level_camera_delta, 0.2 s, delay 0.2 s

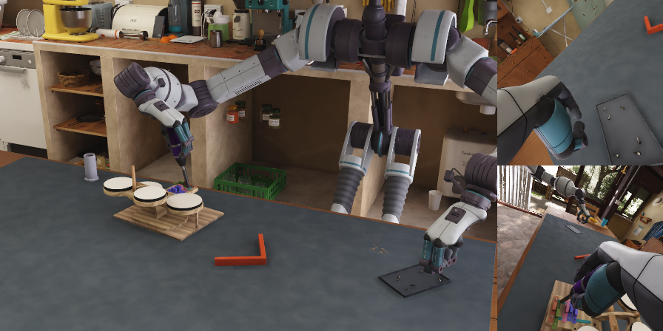R -205 596 1631, 19 98 0, 70 -14 -70, 25, tips 23 37 153, 33 80 154, 10 83 153. L 443 717 1159, 0 100 0, 78 0 63, 0, tips 24 -44 134, 27 -72 136, 9 -54 93. Base. Camera 1547, 0 37 93, 100 0 0

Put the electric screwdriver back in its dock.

R499497500500500500485t500526491i498492498m499484494 L501500500t500500500i500500500m500500500 B500500500
